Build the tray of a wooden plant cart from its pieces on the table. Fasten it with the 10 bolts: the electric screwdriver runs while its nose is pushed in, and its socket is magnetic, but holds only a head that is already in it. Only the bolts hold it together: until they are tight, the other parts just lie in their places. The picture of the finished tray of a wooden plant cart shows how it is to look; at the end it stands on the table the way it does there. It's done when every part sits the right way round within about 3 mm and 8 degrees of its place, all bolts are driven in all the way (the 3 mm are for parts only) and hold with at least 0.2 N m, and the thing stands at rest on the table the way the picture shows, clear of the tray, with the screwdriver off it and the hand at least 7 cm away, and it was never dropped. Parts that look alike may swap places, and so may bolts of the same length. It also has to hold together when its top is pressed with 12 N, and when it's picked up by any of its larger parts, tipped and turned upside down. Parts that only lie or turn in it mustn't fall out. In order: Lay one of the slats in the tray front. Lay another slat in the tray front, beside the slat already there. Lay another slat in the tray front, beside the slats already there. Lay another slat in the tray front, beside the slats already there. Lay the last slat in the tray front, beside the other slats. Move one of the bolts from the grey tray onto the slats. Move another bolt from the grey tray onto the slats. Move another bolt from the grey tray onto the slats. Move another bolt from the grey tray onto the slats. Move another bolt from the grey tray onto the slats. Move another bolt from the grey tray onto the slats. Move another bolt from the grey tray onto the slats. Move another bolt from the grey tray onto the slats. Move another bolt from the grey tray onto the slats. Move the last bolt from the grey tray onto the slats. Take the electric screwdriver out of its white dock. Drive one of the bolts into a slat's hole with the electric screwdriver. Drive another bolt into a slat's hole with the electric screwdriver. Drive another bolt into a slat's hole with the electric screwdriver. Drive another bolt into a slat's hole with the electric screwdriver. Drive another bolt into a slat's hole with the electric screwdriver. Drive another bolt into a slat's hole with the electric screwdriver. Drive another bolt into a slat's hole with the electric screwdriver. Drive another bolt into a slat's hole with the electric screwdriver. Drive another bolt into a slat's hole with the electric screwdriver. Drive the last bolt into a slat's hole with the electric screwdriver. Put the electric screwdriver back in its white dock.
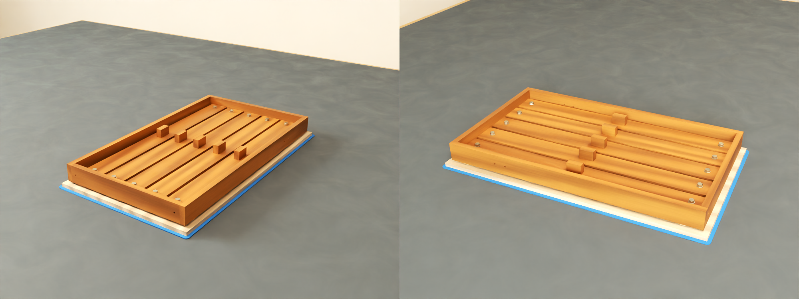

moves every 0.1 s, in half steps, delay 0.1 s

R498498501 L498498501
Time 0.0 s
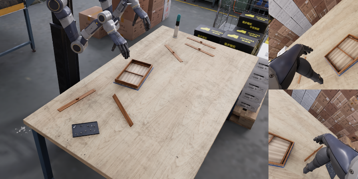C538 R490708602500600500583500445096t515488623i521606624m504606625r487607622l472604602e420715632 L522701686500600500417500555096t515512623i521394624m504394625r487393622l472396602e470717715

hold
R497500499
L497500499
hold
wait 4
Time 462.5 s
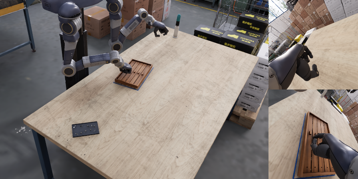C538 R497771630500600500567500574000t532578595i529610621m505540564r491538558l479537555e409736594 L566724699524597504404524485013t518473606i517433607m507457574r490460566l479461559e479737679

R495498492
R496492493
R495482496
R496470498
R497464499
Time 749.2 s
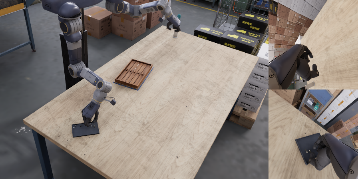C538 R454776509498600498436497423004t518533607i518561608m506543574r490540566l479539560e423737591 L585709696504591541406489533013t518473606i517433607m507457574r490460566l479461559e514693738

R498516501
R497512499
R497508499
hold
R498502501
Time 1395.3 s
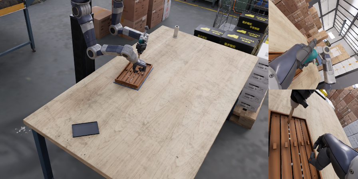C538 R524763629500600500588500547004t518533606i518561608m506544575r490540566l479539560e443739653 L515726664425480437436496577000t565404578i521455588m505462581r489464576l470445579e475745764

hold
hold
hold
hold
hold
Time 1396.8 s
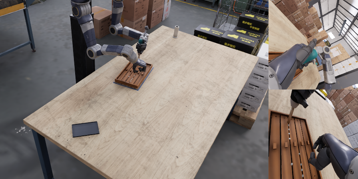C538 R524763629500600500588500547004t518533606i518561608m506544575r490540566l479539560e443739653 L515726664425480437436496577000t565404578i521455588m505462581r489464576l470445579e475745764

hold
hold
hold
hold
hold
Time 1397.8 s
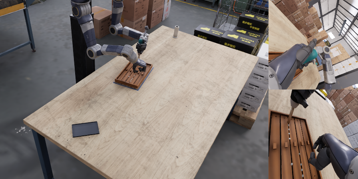C538 R524763629500600500588500547004t518533606i518561608m506544575r490540566l479539560e443739653 L515726664425480437436496577000t565404578i521455588m505462581r489464576l470445579e475745764

hold
hold
L498496501
L498492501
L499484503
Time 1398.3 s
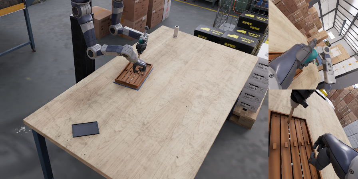C538 R524763629500600500588500547004t518533606i518561608m506544575r490540566l479539560e443739653 L515726664425480437436496577000t565404578i521455588m505462581r489464576l470445579e475745764

L499478503
L506478501
L517480501
L535484504
L551492506
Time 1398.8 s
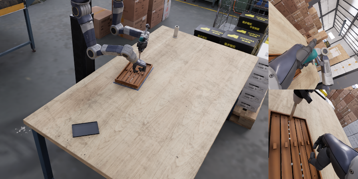C538 R524763629500600500588500547004t518533606i518561608m506544575r490540566l479539560e443739653 L517722664425480437436496577000t565404578i521455588m505462581r489464575l470445579e478745765

L550498504
L537500503
L519500504
hold
L498498501
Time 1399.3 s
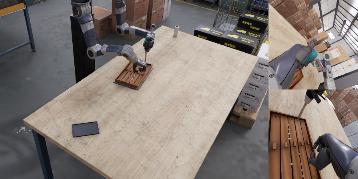C538 R524763629500600500588500547004t518533606i518561608m506544575r490540566l479539560e443739653 L528721665425480437437496577000t565404578i521455588m505462581r489464575l470445579e489744765

hold
hold
hold
hold
hold
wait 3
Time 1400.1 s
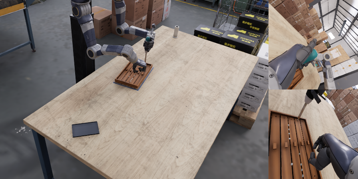C538 R524763629500600500588500547004t518533606i518561608m506544575r490540566l479539560e443739653 L528721665425480437436496577000t565404578i521455588m505462581r489464575l470445579e489744765

hold
hold
hold
hold
hold
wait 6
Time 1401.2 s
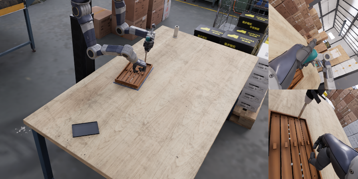C538 R524763629500600500588500547004t518533606i518561608m506544575r490540566l479539560e443739653 L528721665425480437436496577000t565404578i521455588m505462581r489464575l470445579e489744765

hold
hold
hold
hold
hold
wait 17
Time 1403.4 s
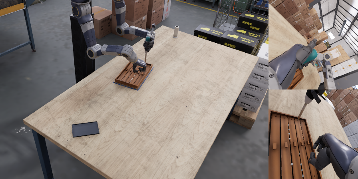C538 R524763629500600500588500547004t518533606i518561608m506544575r490540566l479539560e443739653 L528721665425480437436496577000t565404578i521455588m505462581r489464575l470445579e489744765

hold
hold
hold
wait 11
L498500501
L500506500
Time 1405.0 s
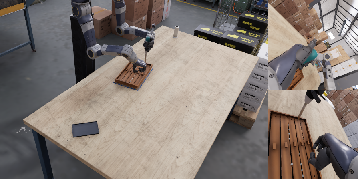C538 R524763629500600500588500547004t518533606i518561608m506544575r490540566l479539560e443739653 L528721665425480437436496577000t565404578i521455588m505462581r489464575l470445579e489744765

L499506498
L497504499
L498502501
L497502502
L498502501
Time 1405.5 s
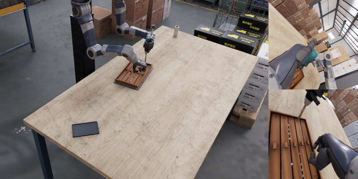C538 R524763629500600500588500547004t518533606i518561608m506544575r490540566l479539560e443739653 L528723665425480437436496577000t565404578i521455588m505462581r489464575l470445579e489744765

L498504501
hold
hold
hold
hold
hold
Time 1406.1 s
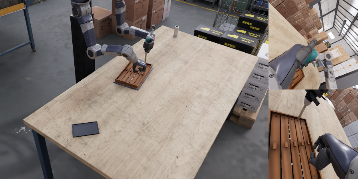C538 R524763629500600500588500547004t518533606i518561608m506544575r490540566l479539560e443739653 L528723665425480437436496577000t565404578i521455588m505462581r489464575l470445579e489744765

hold
hold
hold
hold
hold
hold
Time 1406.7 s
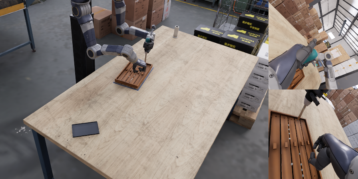C538 R524763629500600500588500547004t518533606i518561608m506544575r490540566l479539560e443739653 L528723665425480437436496577000t565404578i521455588m505462581r489464575l470445579e489744765

hold
hold
hold
hold
hold
